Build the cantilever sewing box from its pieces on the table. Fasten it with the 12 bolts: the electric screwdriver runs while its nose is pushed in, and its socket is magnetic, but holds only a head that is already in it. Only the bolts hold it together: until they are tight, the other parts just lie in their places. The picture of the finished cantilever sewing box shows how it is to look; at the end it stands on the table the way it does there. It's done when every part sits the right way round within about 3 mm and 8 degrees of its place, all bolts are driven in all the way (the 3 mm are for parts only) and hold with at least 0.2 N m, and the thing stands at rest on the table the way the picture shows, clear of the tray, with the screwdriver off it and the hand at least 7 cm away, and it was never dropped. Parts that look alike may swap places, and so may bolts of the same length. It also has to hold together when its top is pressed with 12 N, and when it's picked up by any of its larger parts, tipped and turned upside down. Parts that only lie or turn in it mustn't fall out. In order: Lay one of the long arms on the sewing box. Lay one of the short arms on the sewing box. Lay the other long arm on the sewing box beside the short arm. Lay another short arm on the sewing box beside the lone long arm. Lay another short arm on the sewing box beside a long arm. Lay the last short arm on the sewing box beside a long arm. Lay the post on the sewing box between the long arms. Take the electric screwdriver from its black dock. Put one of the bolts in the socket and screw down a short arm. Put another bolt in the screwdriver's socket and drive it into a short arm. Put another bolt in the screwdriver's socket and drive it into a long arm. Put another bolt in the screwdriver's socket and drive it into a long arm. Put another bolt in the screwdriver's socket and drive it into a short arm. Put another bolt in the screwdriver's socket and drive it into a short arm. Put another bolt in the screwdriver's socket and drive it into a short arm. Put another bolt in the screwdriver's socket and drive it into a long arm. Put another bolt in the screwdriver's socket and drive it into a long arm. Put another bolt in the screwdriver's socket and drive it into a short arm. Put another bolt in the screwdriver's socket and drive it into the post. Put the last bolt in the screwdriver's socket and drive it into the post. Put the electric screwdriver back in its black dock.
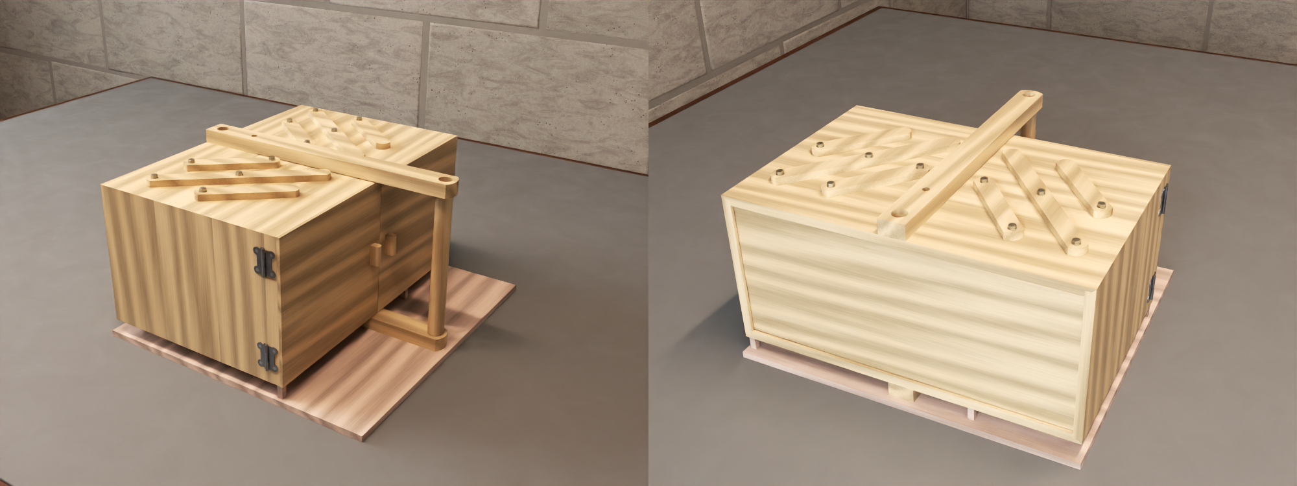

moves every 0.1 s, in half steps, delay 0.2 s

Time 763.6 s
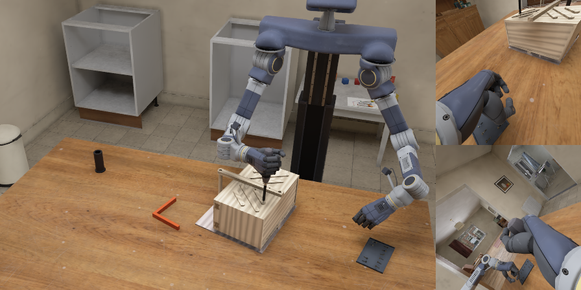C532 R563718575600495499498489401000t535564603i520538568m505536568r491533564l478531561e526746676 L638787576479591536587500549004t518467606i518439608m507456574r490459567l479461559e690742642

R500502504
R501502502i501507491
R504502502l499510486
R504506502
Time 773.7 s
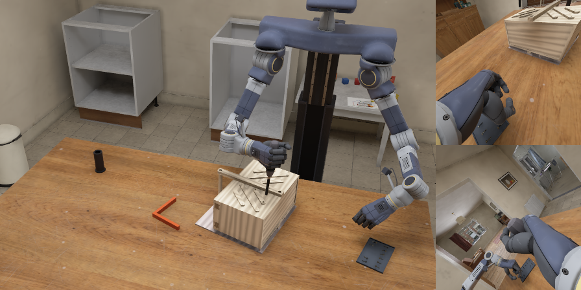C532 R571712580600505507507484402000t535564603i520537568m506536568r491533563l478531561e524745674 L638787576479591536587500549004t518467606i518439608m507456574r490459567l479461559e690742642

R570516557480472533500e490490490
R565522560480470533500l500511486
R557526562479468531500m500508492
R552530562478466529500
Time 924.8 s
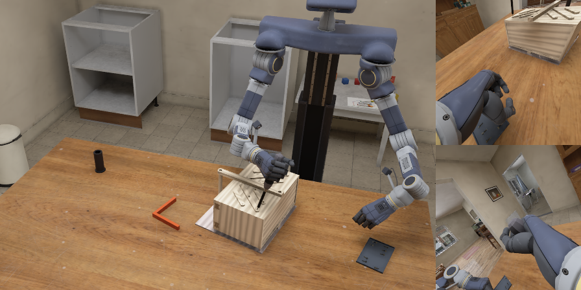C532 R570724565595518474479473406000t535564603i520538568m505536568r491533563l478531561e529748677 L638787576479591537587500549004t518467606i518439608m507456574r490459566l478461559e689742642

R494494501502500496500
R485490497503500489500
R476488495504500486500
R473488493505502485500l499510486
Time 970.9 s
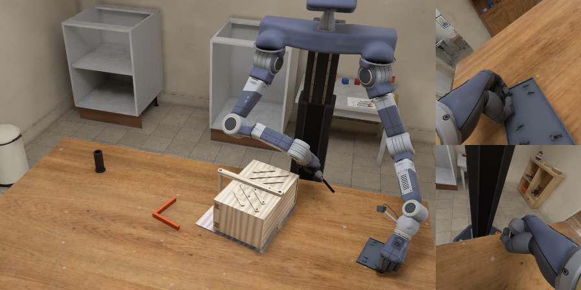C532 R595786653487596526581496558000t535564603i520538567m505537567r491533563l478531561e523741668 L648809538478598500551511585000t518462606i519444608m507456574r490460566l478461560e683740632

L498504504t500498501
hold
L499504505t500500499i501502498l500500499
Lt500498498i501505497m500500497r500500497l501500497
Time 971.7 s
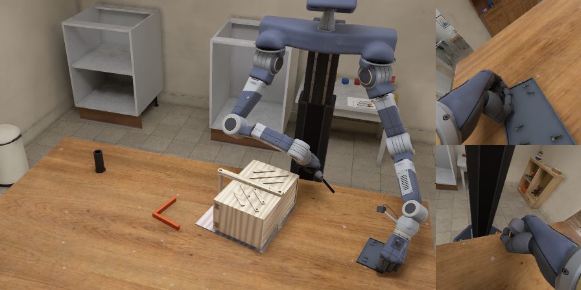C532 R595786653487596526581496558000t535564603i520538567m505537567r491533563l478531561e523741668 L648809538478598500551511585000t518461605i519448608m507456571r490460563l479461557e682741632

Lm500500497r500500497l500500498
Lm500500497l500499498
Lm500500497r499499498l500499498
Lm500499498
Lr500499499l500499499
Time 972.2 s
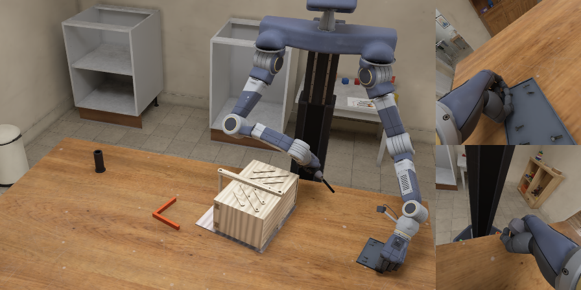C532 R595786653487596526581496558000t535564603i520538567m505537567r491533563l478531561e523741668 L648809538478598500551511585000t518460605i520448608m507456567r491460560l479460554e682741632

Lr500499499l500499499
Lm500500499
Lr500499499
hold
Lt501498499
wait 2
Rl500511486
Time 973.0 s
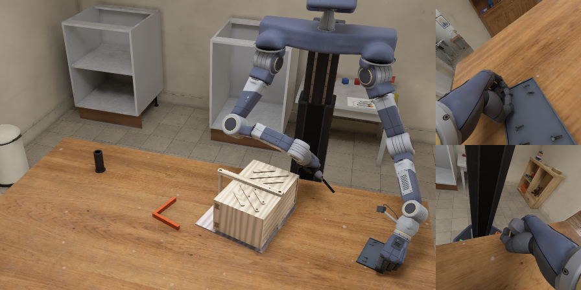C532 R595786653487596526581496558000t535564603i520538567m505537567r491533563l478531561e523741668 L648809538478598500551511585000t518460605i520448607m507456564r490458557l478459552e682741632

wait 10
Rr499510490
hold
hold
hold
Rl499510485
R500496500
L499500505
R500490500 L498494508500502500500
R502484496 L498486513501504502500
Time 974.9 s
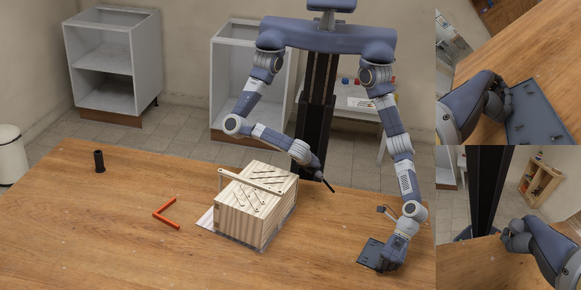C532 R595786653487596526581496558000t535564603i520538567m505537567r491533563l478531561e523741667 L648809538478598500551511585000t518461605i520448607m507456564r490458557l478459552e683741632

R507478489 L494476522505506504500t501497499i500503499
R511476480 L490470534509512508500
R517478469 L487470549513520511500e518496508
R525488460 L483470566518526515500
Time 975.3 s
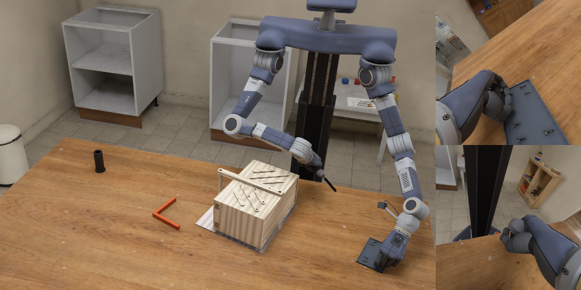C532 R596783650487596526581496558000t535564603i520538567m505537567r491533563l478531561e524740665 L647806542476597504554510583000t518461606i519448608m507456564r490458557l478459552e684741634

R528502456 L480472577523528516500
R527518454497500499500 L477474583526532517500
R524530458 L475474584526534517500
R520536463 L474476582527532514500
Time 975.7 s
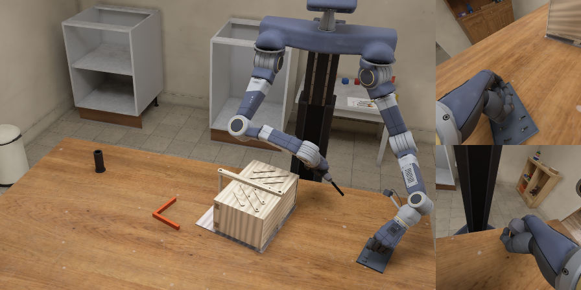C532 R602782641486596526581496558000t535564603i520538567m505537567r491533563l478531561e529737656 L643800557468592523569506572000t518461606i519448608m507456564r490458557l478459552e687741637

R517534469 L476478574525528511500
R515530470 L480480560521524509500e503492489
R514522473 L483486547516518507500
R513512479l500511485 L490490531509512504500
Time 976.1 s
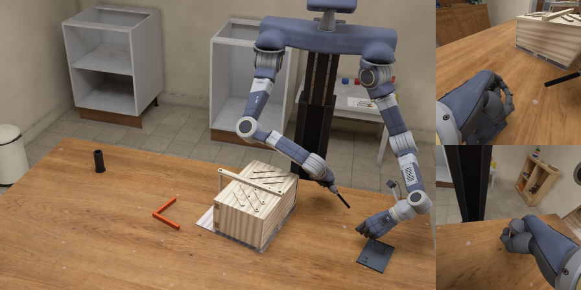C532 R607791632486596526581496558000t535564603i520538567m505537567r491533563l478531561e538734649 L637794576468581549584501554000t518461606i519448608m507456564r490458557l478459552e688741637

R508506486 L493492520505506501500
R504502491 L494494510503502501500
R502500496 L497498506
L499498505
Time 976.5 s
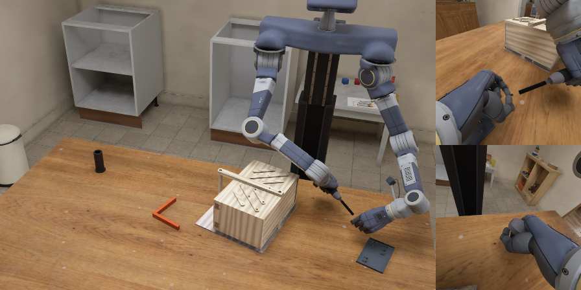C532 R609794628486596526581496558000t535564603i520538567m505537567r491533563l478531561e542733646 L636792580469578555587500549000t518461606i519448608m507456564r490458557l478459552e688741638

L498496504
hold
hold
hold
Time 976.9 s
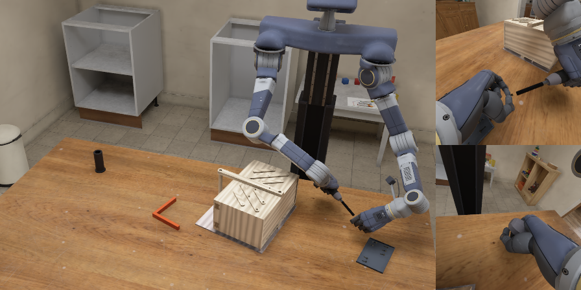C532 R609794627486596525581496558000t535564603i520538567m505537567r491533563l478531561e542733646 L635792581469578555587500549000t518461606i519448608m507456564r490458557l478459552e688741638

hold
hold
hold
hold
hold
hold
hold
hold
hold
hold
hold
Rl499510486
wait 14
Rl500510485
hold
hold
hold
Li500502499
hold
hold
Ri501507493
hold
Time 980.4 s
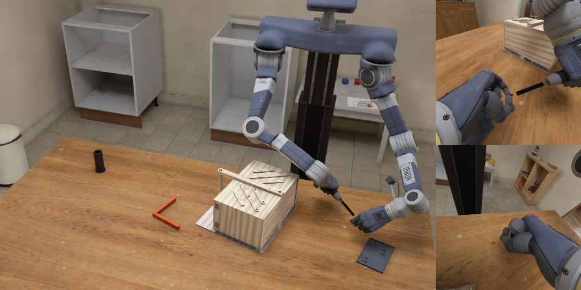C532 R609794627486596525581496558000t535564603i520538568m505537567r491533563l478531561e542733646 L635792581469578555587500549000t519461606i519448608m507456564r490458557l478459552e688741638

hold
L498498504502504496500
L499496505506512490500t500497498
L497494506506518483500
L494494506507522480500
L495496507508522482500t500496498i500503499
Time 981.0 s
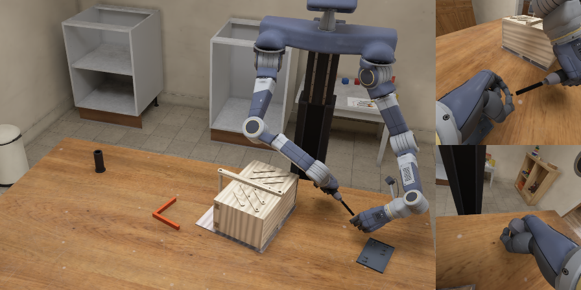C532 R609794628486596525581496558000t535564603i520538568m505537567r491533563l478531561e542733646 L636792581474578558589496545000t518461606i519448608m507456564r490458557l478459552e688740635

L495494507505516485500
Ri500507492 L495496507504510491500
L495496507
L497498506
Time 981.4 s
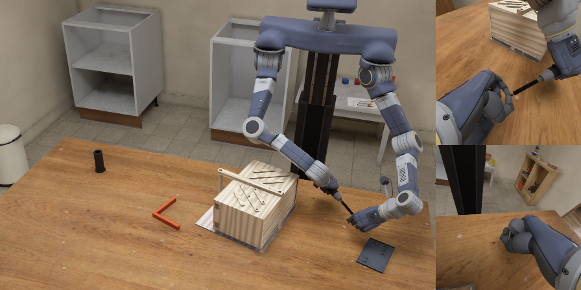C532 R609794627486596525581496558000t535564603i520538568m505537567r491533563l478531561e542733646 L635791582495576564593481530000t518461606i519448608m507456564r490458557l478459552e686735627

L497500506
hold
Ri501507492 L496500505i501503498
L498500504496498498500
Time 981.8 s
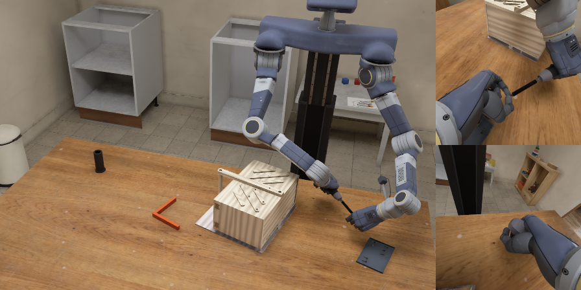C532 R609794628486596525581496558000t535564603i520538568m505537567r491533563l478531561e542733646 L635791583496576565594480529000t518461606i519448608m507456564r490458557l478459552e686735627

L498498504493496495500
L500498504491496492500
L500496504488494491500
L500496504488494491500
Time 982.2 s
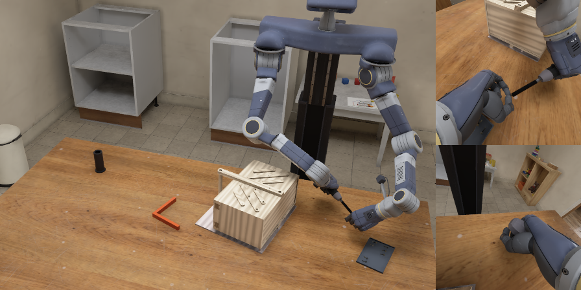C532 R609794628486596526581496559000t535564603i520538568m505537567r491533563l478531561e542733646 L635791583497578563593479531000t518461606i519448608m507456564r490458557l478459552e686736629

R498496501 L499496503488494491500e514504515
L499496503488494491500
L499496503488494491500
L500498504491494496500
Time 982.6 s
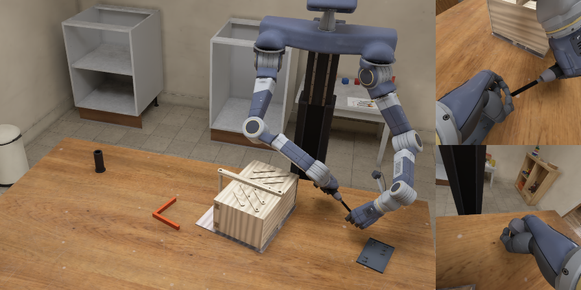C532 R609794627486596526581496558000t535564603i520538568m505537567r491533563l478531561e542733646 L635791583500584554589475538000t518461606i520448608m507456564r490458557l478459552e690738634

L499498503492496502500
L499498503497500499500
L499498503504502491500
L498500501506504490500
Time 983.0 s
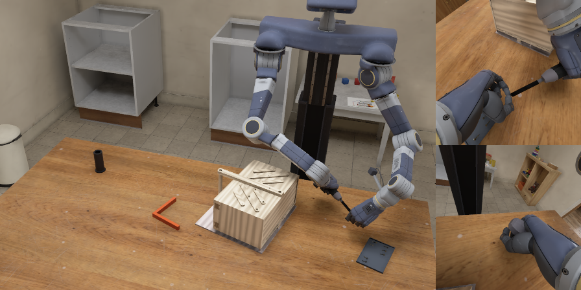C532 R609794627486596526581496559000t535564603i520538568m505537567r491533563l478531561e542733646 L635791583500587549587476543000t518461606i520448608m507456564r490458557l478459552e691739637

L497500502505504493500
L500498500501500497500
L502498499497498502500
L503500498496498505500
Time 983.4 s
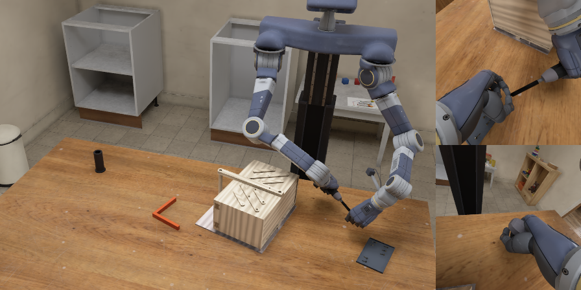C532 R609794627486596526581496559000t535564603i520538568m505537567r491533563l478531561e542733646 L635791583506585552587470540000t518461606i520448608m507456564r490458557l478459552e690738634

L503500498497498506500
L503500498
hold
hold
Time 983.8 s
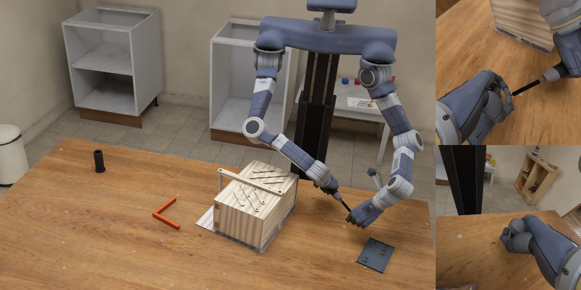C532 R609794627486596526581496558000t535564603i520538568m505537567r491533563l478531561e542733646 L636791582503587550587473541000t518461606i520448608m507456564r490458557l478459552e690739635

Rl500511485
hold
hold
hold
